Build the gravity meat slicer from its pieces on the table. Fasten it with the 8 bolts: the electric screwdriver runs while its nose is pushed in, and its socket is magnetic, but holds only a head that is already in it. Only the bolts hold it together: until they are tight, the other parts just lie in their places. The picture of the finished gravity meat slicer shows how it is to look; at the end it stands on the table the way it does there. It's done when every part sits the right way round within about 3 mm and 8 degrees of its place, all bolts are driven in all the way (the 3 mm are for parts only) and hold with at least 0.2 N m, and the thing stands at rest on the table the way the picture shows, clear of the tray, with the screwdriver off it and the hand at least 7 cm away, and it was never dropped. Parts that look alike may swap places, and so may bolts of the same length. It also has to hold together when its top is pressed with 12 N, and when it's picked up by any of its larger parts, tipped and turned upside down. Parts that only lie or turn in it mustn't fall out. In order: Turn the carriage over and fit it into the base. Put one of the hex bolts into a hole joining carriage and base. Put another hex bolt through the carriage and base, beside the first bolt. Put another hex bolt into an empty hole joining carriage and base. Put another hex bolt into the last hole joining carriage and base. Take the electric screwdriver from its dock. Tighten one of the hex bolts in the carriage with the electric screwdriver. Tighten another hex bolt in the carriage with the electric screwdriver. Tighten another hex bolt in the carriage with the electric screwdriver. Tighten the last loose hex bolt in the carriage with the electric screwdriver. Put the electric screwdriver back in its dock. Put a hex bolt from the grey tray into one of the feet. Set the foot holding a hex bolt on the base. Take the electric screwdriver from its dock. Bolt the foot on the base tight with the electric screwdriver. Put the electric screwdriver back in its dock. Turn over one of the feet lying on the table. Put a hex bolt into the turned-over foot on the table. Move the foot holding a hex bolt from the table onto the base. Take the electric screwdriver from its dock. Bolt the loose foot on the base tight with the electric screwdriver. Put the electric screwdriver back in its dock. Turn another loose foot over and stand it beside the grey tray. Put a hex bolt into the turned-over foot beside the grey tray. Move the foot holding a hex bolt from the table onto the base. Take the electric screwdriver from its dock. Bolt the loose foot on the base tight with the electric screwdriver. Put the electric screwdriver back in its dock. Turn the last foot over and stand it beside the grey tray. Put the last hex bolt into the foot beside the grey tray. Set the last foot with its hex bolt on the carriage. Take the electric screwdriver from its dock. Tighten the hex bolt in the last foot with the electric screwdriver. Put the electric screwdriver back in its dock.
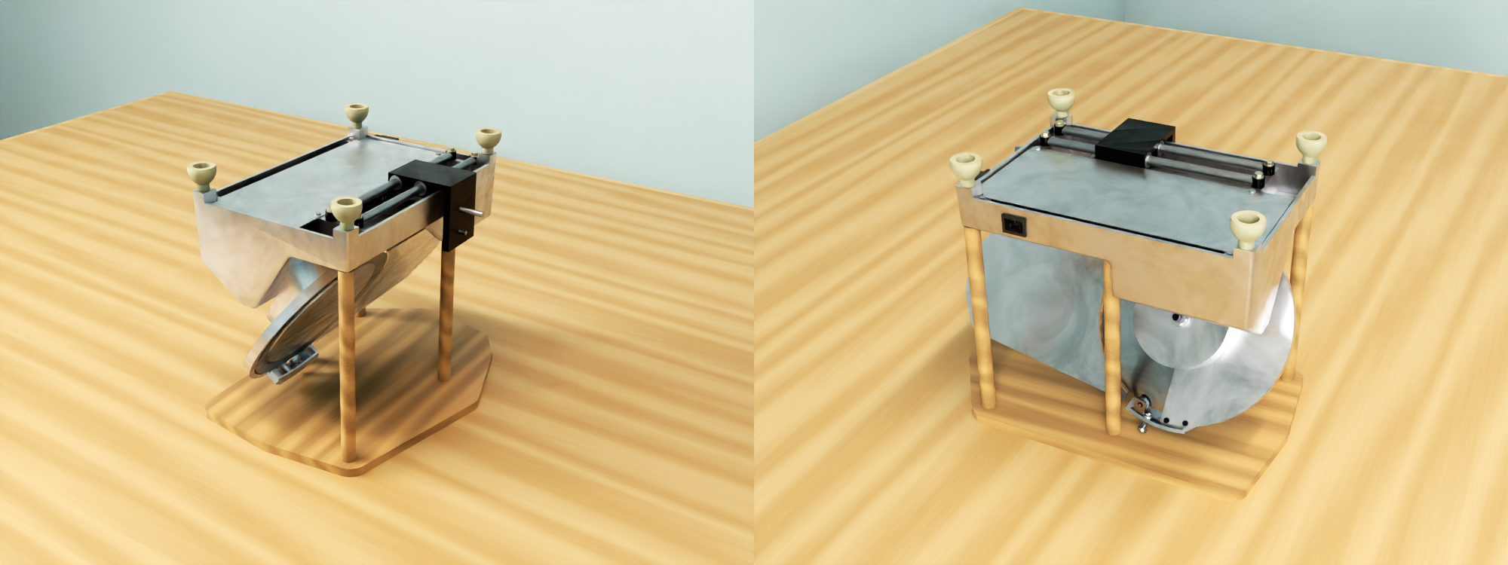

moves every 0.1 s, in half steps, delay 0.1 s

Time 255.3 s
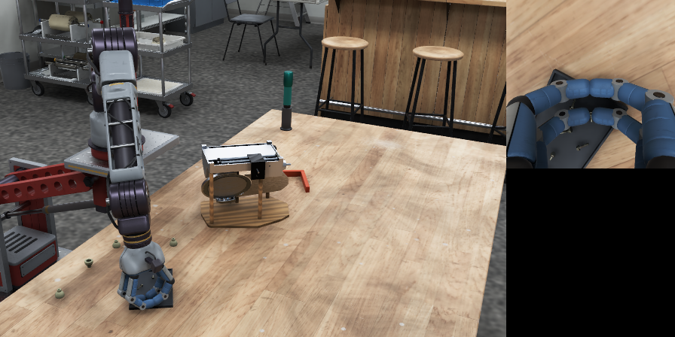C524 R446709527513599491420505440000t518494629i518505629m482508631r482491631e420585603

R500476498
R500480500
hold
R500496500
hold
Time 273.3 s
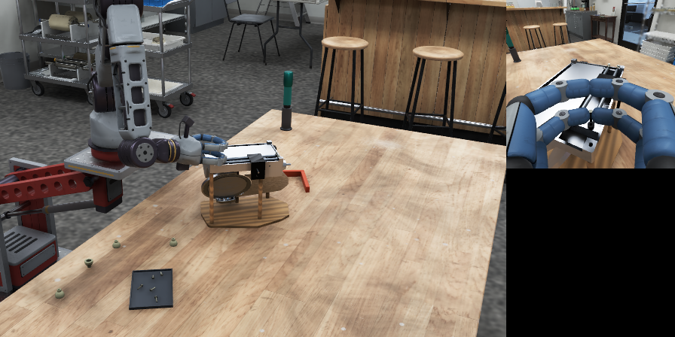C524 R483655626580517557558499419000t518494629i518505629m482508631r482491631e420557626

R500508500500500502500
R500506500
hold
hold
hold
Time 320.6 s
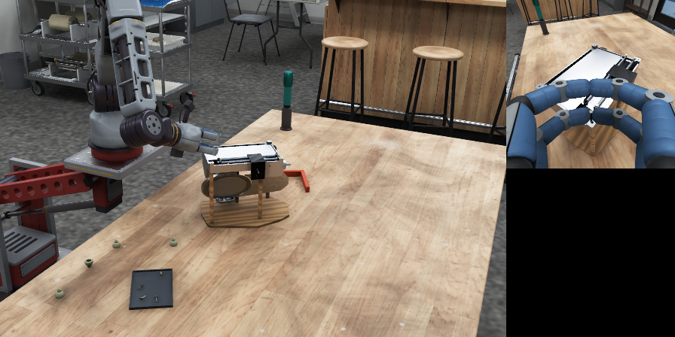C524 R477649624557534575580501440000t518494629i518505629m482509631r482492631e420553631

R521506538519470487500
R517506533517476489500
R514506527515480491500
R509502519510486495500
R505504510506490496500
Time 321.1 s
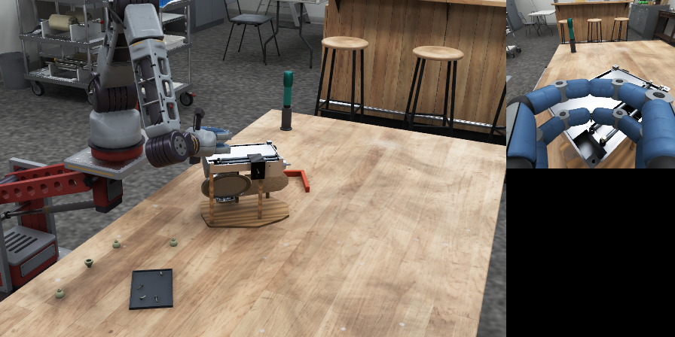C524 R481650632542519589590501457000t518494629i518505629m482509631r482492631e430561626

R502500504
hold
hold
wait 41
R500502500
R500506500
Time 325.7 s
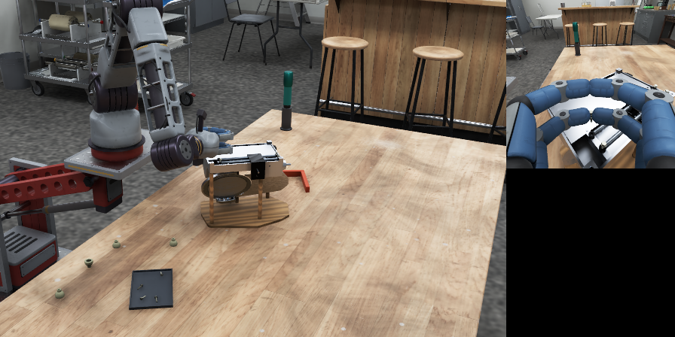C524 R481650632540518590591500459000t518494629i518505629m482509631r482492631e431562625

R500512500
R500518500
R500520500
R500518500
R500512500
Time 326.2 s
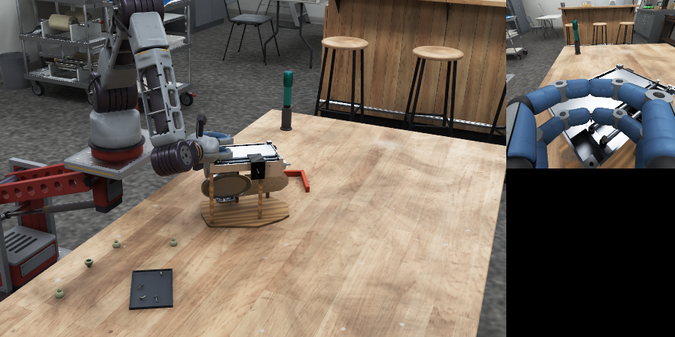C524 R481653632540517590591500459000t518494629i518505629m482509631r482492631e432564623

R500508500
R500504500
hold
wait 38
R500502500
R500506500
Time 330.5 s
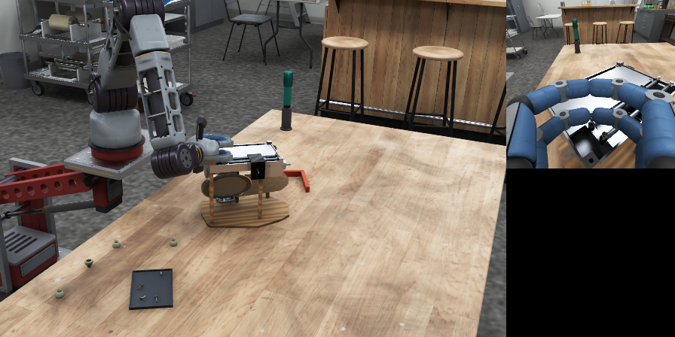C524 R481655632540518590591500459000t518494629i518505629m482509631r482492631e432565622

R500508500
R500508500
R500504500498500502500
hold
R500500500
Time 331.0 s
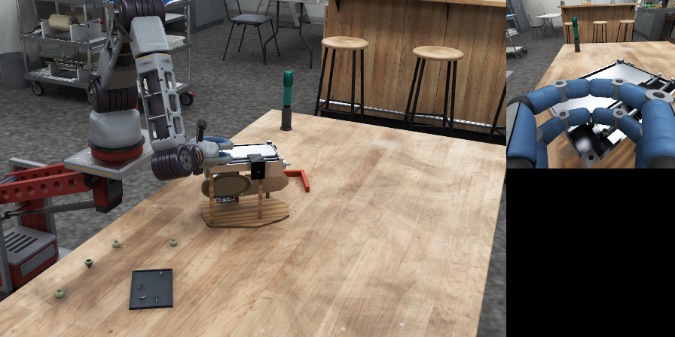C524 R481656632540519590591500459000t518494629i518505629m482509631r482492631e432565622

hold
hold
hold
hold
hold
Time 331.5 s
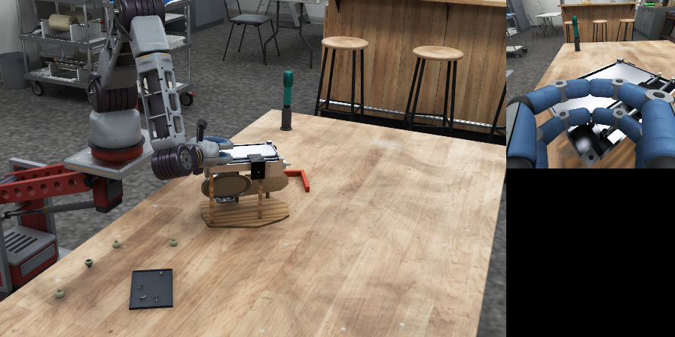C524 R481656632540519590591501459000t518494629i518505629m482509631r482492631e432565622

R500496500
R500494500
R500494500
hold
hold
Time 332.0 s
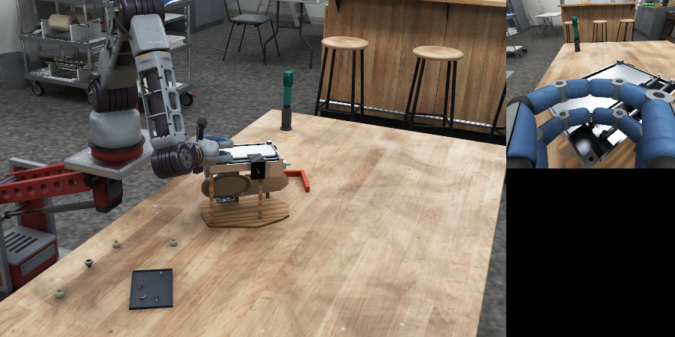C524 R481655632540519590591501459000t518494629i518505629m482509631r482492631e432565623

hold
hold
hold
hold
hold
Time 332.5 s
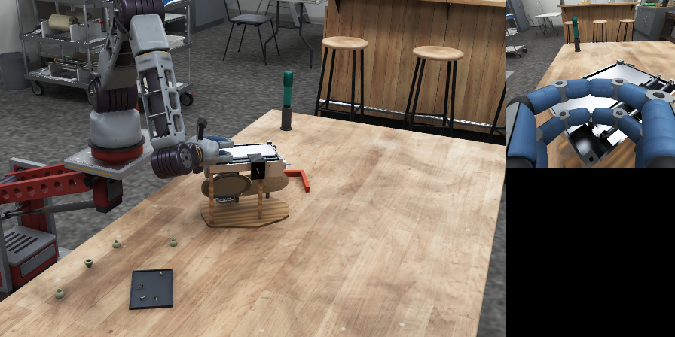C524 R481656632540519590591501459000t518494629i518505629m482509631r482492631e432565623

hold
R500502500
R500506500498500500500
R500508500
R500504500498500500500
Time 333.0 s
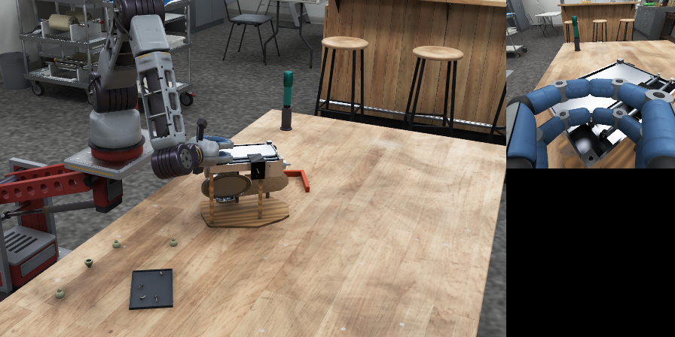C524 R481656632540519589591500459000t518494629i518505629m482509631r482492631e432565622

hold
hold
hold
hold
hold
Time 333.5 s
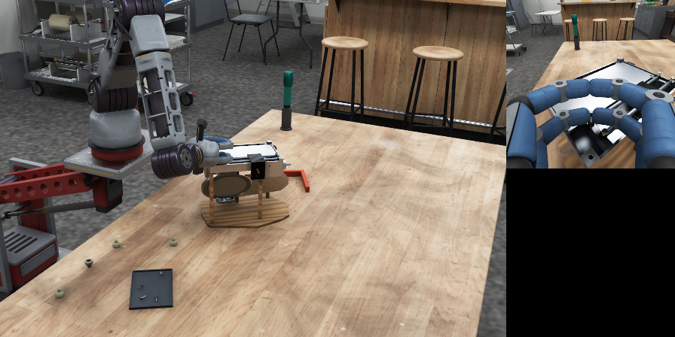C524 R481657632540520589591500459000t518494629i518505629m482509631r482492631e432565622

R500502500
hold
R500504500
hold
hold
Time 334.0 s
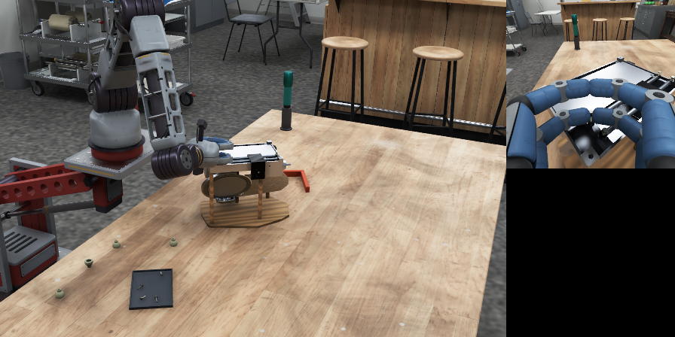C524 R481657632540520589591500459000t518494629i518505629m482509631r482492631e432565622

hold
hold
hold
hold
hold
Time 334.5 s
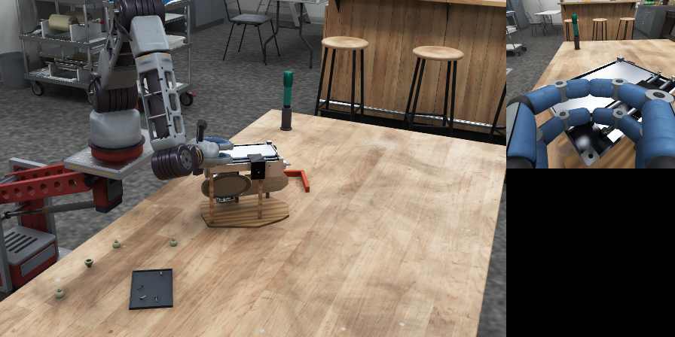C524 R481657632540520589591500459000t518494629i518505629m482509631r482492631e432565622

Rt500502499i500497498m500493496r500507496
Rt500497500i500503500m500499498r500501498
Rt500494502i500507502m500504500r500496500
Rt500494502i500507502r500495500
Rt500496501m500505500
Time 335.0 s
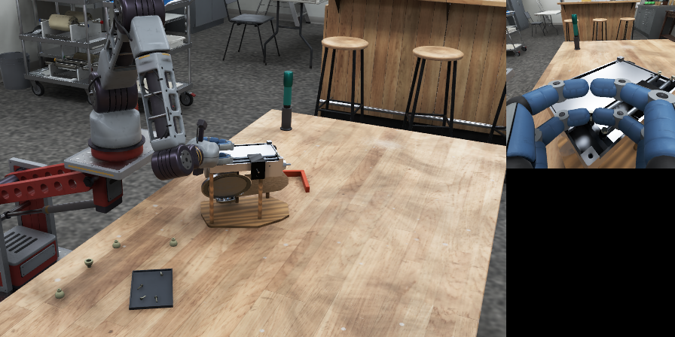C524 R481657632540520589591500459006t518489630i518510630m482511630r482489630e432565622

Rm500502500
hold
hold
hold
hold
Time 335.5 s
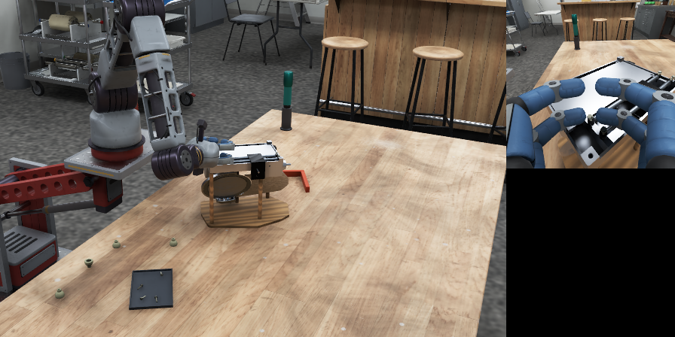C524 R481657632540520589591500459009t518487630i518513631m482513630r482486631e432565622

hold
hold
hold
hold
hold
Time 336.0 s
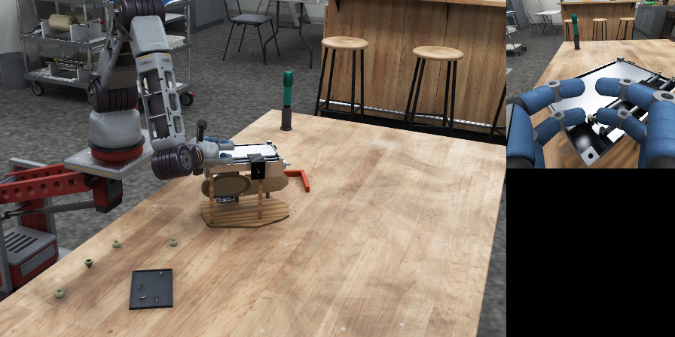C524 R481657632540520589591500459009t518487630i518513631m482513630r482486631e432565622

hold
hold
hold
hold
hold
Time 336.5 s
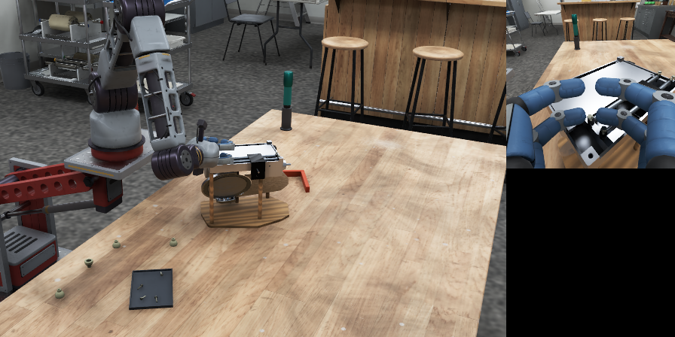C524 R481657632540520589591500459009t518487630i518513631m482513630r482486631e432565622

hold
hold
hold
hold
hold
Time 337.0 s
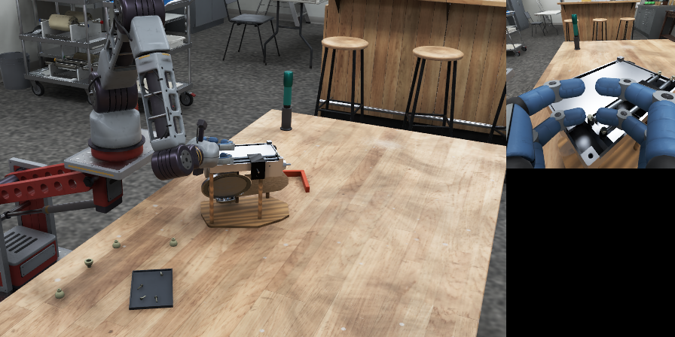C524 R481657632540520589591500459009t518487630i518513631m482513630r482486631e432565622

hold
hold
hold
hold
hold
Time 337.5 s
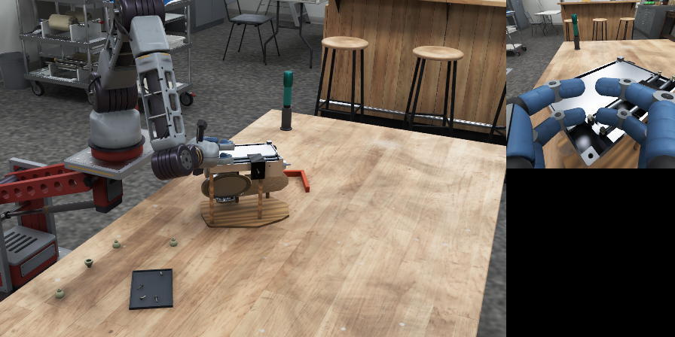C524 R481657632540520589591500459009t518487630i518513631m482513630r482486631e432565622

hold
hold
hold
hold
hold
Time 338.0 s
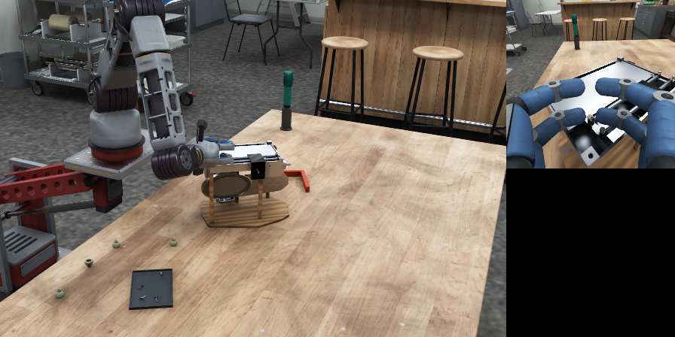C524 R481657632540520589591500459009t518487630i518513631m482513630r482486631e432565622

hold
hold
hold
hold
hold
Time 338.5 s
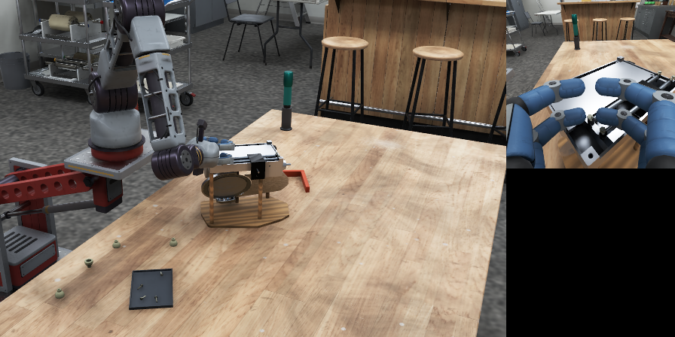C524 R481657632540520589591500459009t518487630i518513631m482513630r482486631e432565622

hold
hold
hold
hold
hold
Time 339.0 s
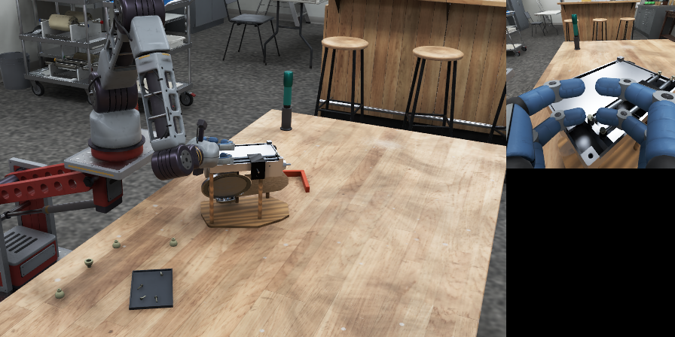C524 R481657632540520589591500459009t518487630i518513631m482513630r482486631e432565622

hold
hold
hold
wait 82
R500498500
R500496500
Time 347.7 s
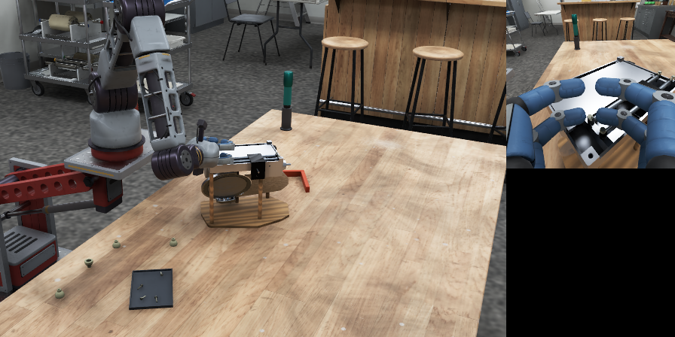C524 R481657632540520589591500459009t518487630i518513631m482513630r482486631e432565622

R500492500
R500488500
R502482500
R502480504498500500500
R503478514494500502500
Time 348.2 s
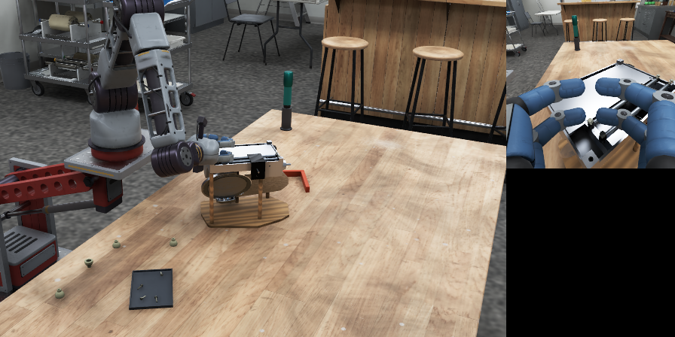C524 R481655632540520589591500459009t518487630i518513631m482513630r482486631e432564623

R506476527490498505500
R513480543483498509500
R519486560477496510500
R524490576471496512500
R527492586467494513500
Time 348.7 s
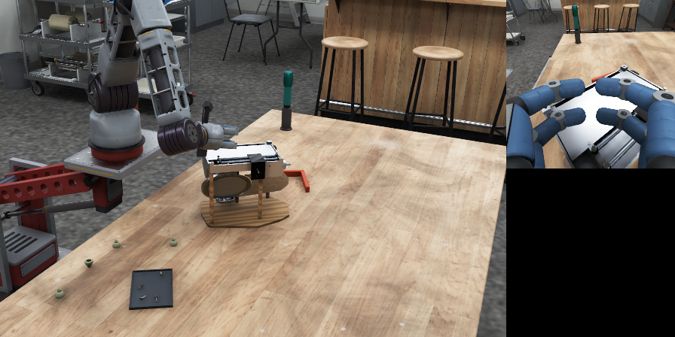C524 R484650643537534586592500461009t518487630i518513631m482513630r482486631e431551639

R527490592465496515500
R529492591463496515500
R527492590463496515500
R527492590463494515500
R527492590465494513500
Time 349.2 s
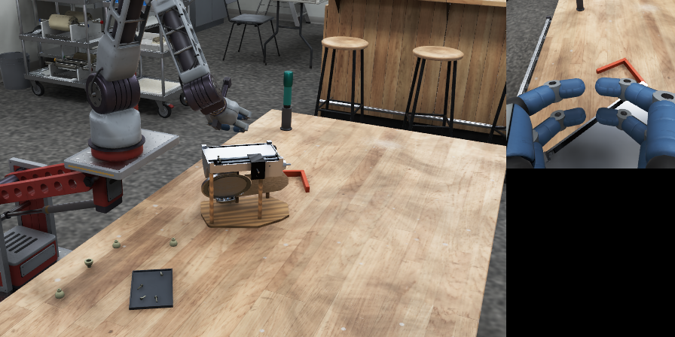C524 R490649665527564572594500465009t518487630i518513631m482513630r482486631e427538666

R527492588465496513500
R527494586463496513500
R527492590463496511500
R527494590465496511500
R527494592465496511500
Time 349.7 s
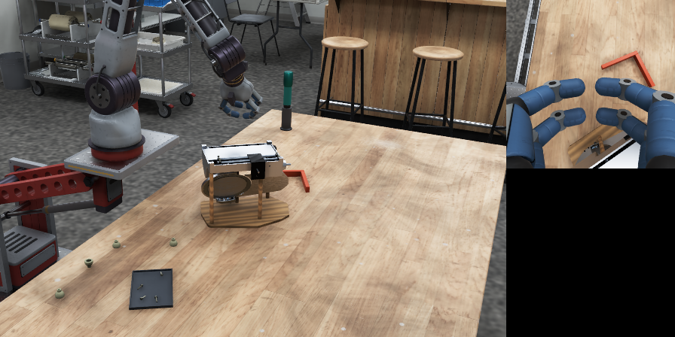C524 R496648685517584551595500468009t518487630i518513631m482513630r482486631e421533682

R529496591463494513500
R529496593463494511500
R527496590465496509500
R527494588465496509500
R524494578469498510500
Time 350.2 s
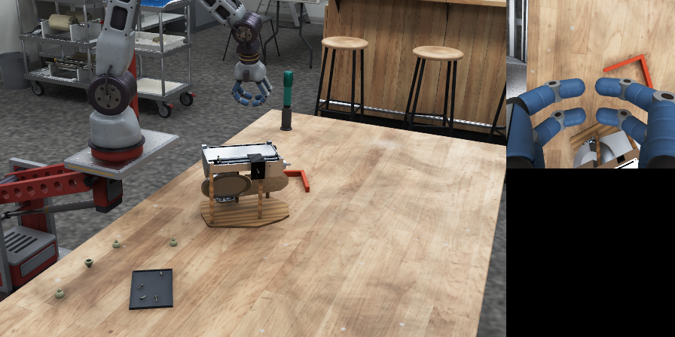C524 R503647710506598519596499473009t518487630i518513631m482513630r482486631e422533695

R523496566473498508500
R514498547482498505500
R509500533488498503500
R505500516494500502500
hold
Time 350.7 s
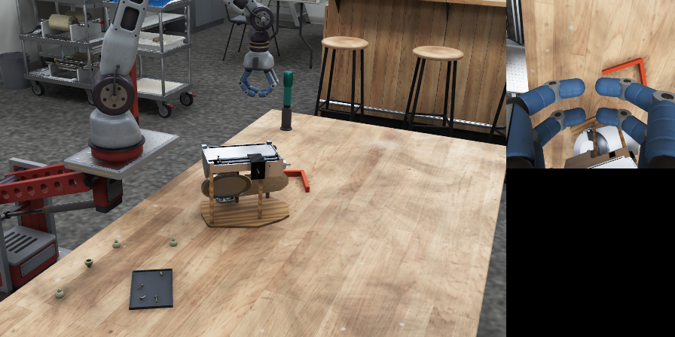C524 R507647722501600501597499475009t518487630i518513631m482513630r482486631e428535701

hold
hold
hold
B500502500
B500511500
R500500502 B500522500
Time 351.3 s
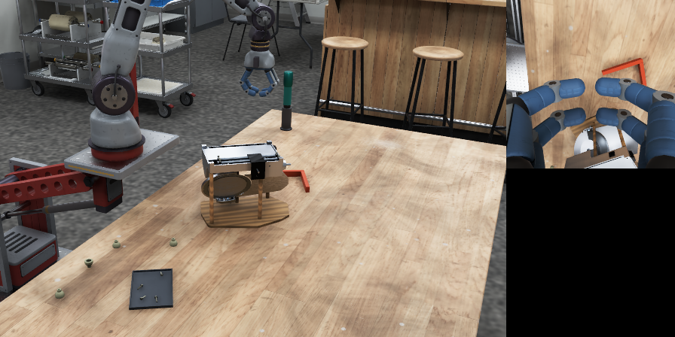C524 R508647723501600500597500475009t518487630i518513631m482513630r482486631e429535702

B500528500
B500521500
hold
hold
hold
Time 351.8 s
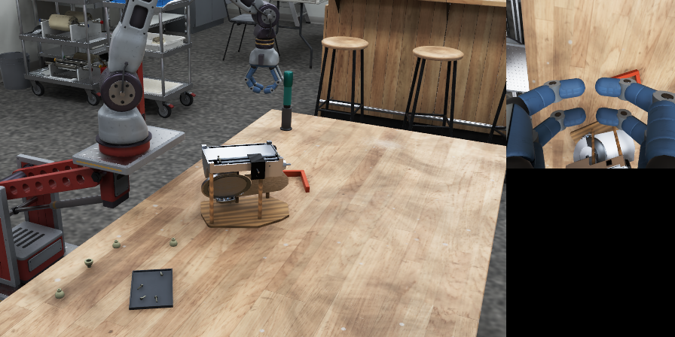C524 R511647732500600500597500475009t518487630i518513631m482513630r482486631e433535711

hold
hold
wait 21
R506498502500498500500
R515498507500494500500t500499501i500501500m500501501
R531494516500488500500t500495501i500505500m500504501r500496500
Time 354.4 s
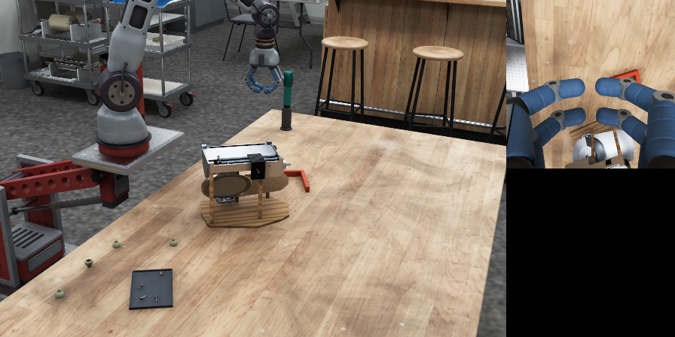C524 R513646732501600500597499477010t518487630i518513631m482513630r482486631e433535710

R546490524500484500500t500492500i500508500m500507500r500493500
R564484531500476500500t500490500i500511500m500510500r500490500
R577482536500470500500t500489500i500511500m500512500r500489500
R585480543500468500500t500489500i500512500m500512500r500488500
R587478547500468500500t500489504i500512504m500512504r500488504
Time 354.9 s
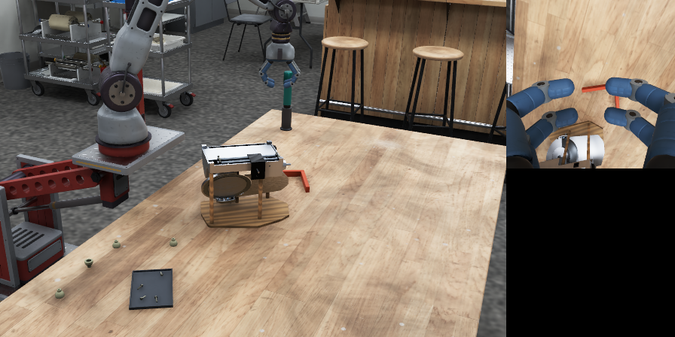C524 R529642740500600500600500498037t518473631i518526631m482526631r482474631e446541715

R584480551500466500500t500489508i500512508m500512508r500488508
R580484552500464500500t500489512i500512512m500512512r500488512
R572488560500466498500t500489512i500511512m500511512r500489512
R561492571500466498500t500489508i500511508m500511508r500489508
R550496584500466498500t500489504i500510504m500511504r500489504
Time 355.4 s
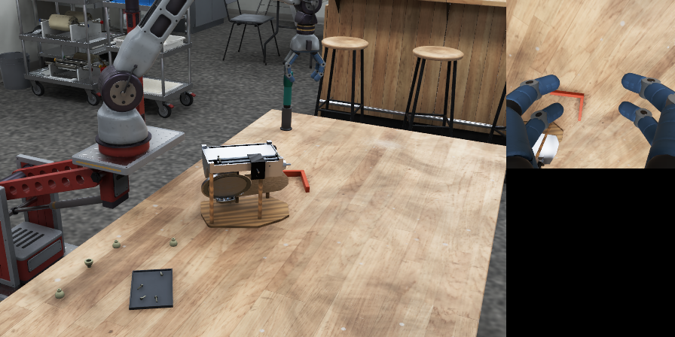C524 R546639753500600500597500525071t518457645i518544644m482543644r482457644e459550722

R543500592500466500500t500489500i500511501m500511501r500489501
R535500595500466500500t500490499i500510500m500510500r500490500
R528500599502466500500t500494500
R516500600502466498500t500497500
R506504599500466498500
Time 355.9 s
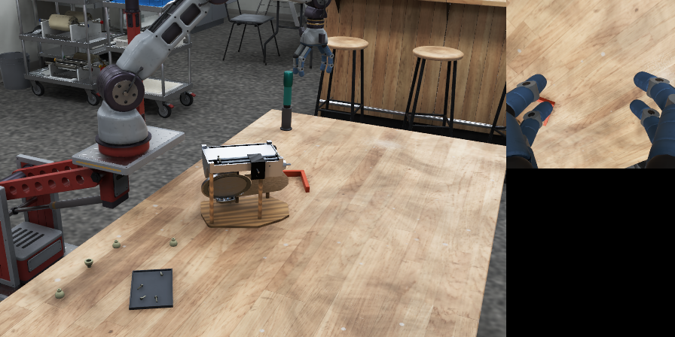C524 R555638777500600500585500552099t518443647i518557646m482557646r482443646e470563734

R488506595500466500500
R475510592500466500500
R463510591502464500500
R457510591500464500500
R453512587500466500500
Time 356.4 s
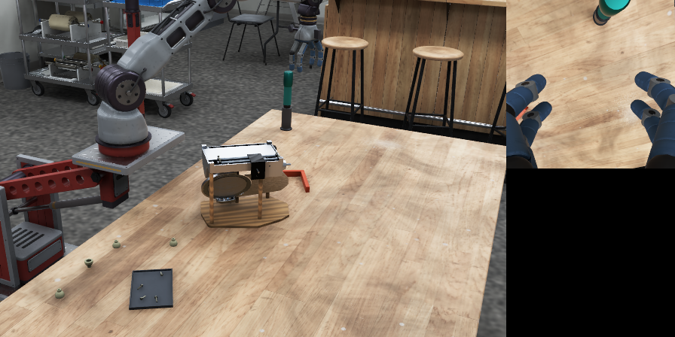C524 R550640800500600500565500576099t518442647i518558646m482558646r482442646e472572747

R453512587500468500500
R456512575502472500500
R461512563500476500500
R472508544500484500500
R482506531500490500500
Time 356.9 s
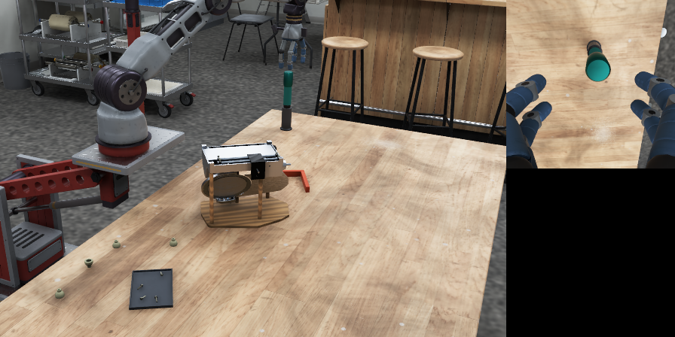C524 R538643820500600499543501590099t518442647i518558646m482558646r482442646e467576759

R491500515502494500500
hold
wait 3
Rt500499500i500501500r500499500
Rt500495501i500505501m500505501r500495501
Rt500492501i500510501m500510501r500490501
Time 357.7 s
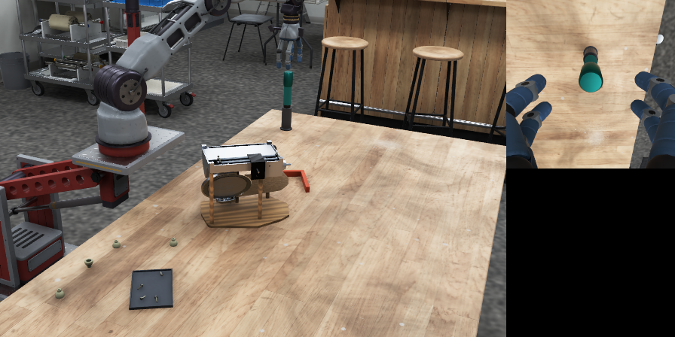C524 R537643822500600500541500591100t518442647i518558646m482558646r482442646e466576759

Rt500488500i500513500m500514500r500487500
Rt500489499i500511499m500511499r500489499
hold
Rt500496500i500503500r500497500
Rm500501500
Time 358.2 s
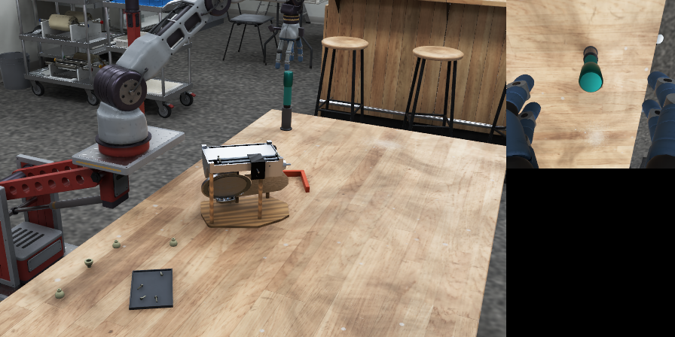C524 R537643822500600500541500591126t518427646i518573646m482573646r482427646e466576759

hold
hold
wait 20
R500502500
R500504500
R500510500t500502500i500498500m500498500r500501500
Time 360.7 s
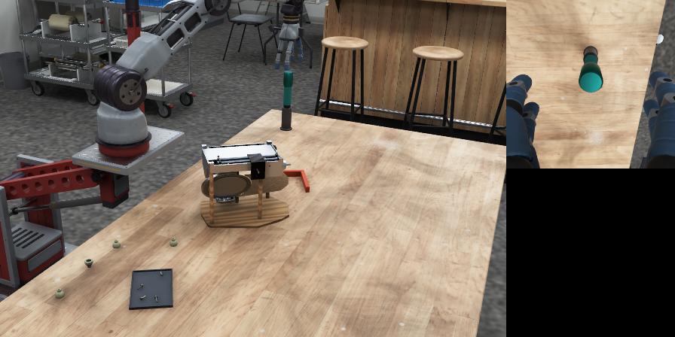C524 R537643822500600500541500591126t518426647i518574647m482574646r482426647e466576759

R500520502t500505500i500495500m500494500r500505500
R500530502t500508500i500492500m500491500r500508500
R500542502t500510500i500490500m500490500r500510500
R500552500t500510500i500490500m500490500r500511500
R500562500t500508500i500489500m500489500r500511500
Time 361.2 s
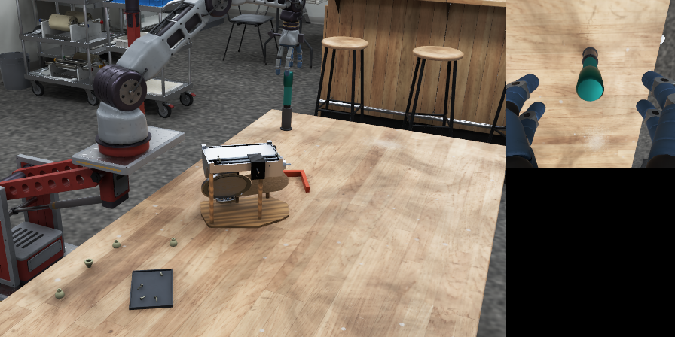C524 R537652822500600500541500591109t518437647i518562647m482562647r482437647e467577760

R500566500t500506500i500489500m500489500r500511500
R500570500t500505500i500489500m500488500r500511500
R498570500t500506500i500489500m500488500r500511500
R498562500t500507499i500489499m500488500r500511499
R500554500t500508499i500489499m500489500r500511499
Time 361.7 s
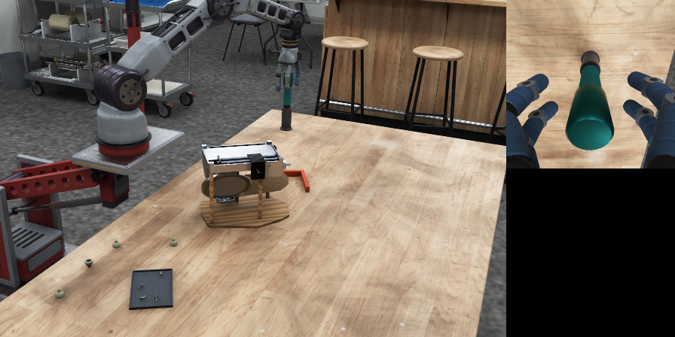C524 R537669822500600500541500591083t518447647i518546647m482545647r482454647e469581762

R500538500t500508500i500495500m500495500r500505500
R500524500t500509500i500495500m500495500r500505500
R500510500t500509500i500496500r500504500
Rt500498500i500498500r500502500
Rt500502500i500490499m500491499r500510499
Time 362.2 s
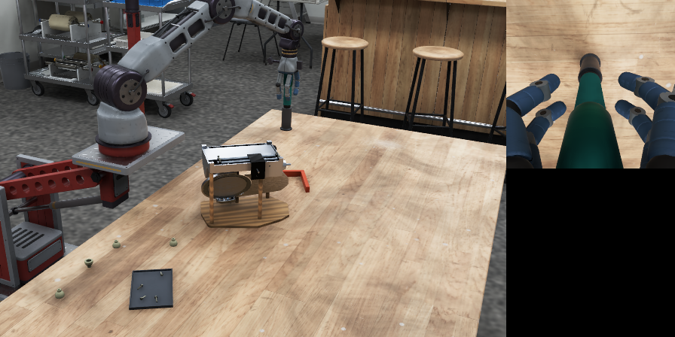C524 R537675822500600500541500591063t518459647i518538646m482538647r482462646e470583763

Rt500507499i500485498m500486498r500515498
Rt500513499i500481497m500482497r500519497
Rt500503500i500505501m500506501r500495501
hold
hold
